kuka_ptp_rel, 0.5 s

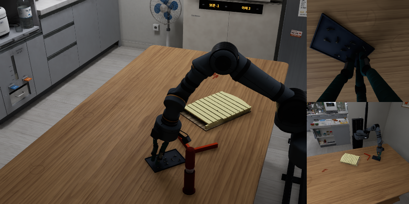R joints -45 35 50 97 -6 21 -33, 641 186 26, 26 4 -97, -60 79 -13, 14. Torso joints 710. Base. Camera 192 1249 945, 34 -80 -49, -92 -39 -2

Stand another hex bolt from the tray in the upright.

PTP_REL {A1 0.11, A2 -0.14, A3 0.83, A4 0.23, A5 0.65, A6 -1.20, A7 -0.40}
